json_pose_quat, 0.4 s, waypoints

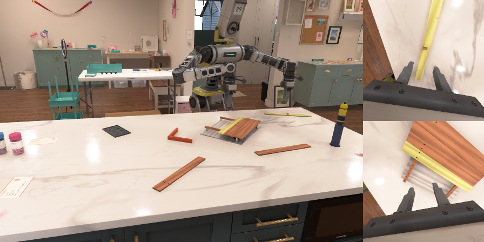R 400 -260 142, 0 0 -100, 94 -35 0, 46. L 435 232 116, 0 0 -100, 77 -63 0, 50. Base. Camera 1482 -1288 559, -79 52 -34, 54 84 2
{"right": {"position": [0.400, -0.260, 0.142], "rotation": [0.001, 0.823, 0.569, 0.002], "gripper": 0.046}, "left": {"position": [0.435, 0.232, 0.116], "rotation": [0.000, -0.904, -0.428, -0.001], "gripper": 0.050}, "base": [0.000, 0.000, 0.000]}

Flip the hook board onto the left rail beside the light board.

{"left": {"position": [0.439, 0.233, 0.009]}}
